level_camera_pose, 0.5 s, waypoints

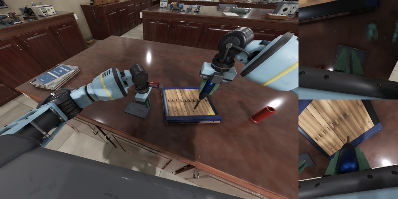R 264 328 334, -1 100 -1, 93 1 -36, 35. L -8 461 351, 18 98 -3, -36 4 -93, 9. Base. Head 12 50. Camera 523, 0 76 65, 100 0 0
R566582333499600499593501464035 L498615338518598497464504407009 B500500500 E500500

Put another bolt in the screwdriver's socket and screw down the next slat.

R566582333499600499593501464025 L491617335502600500411502453010
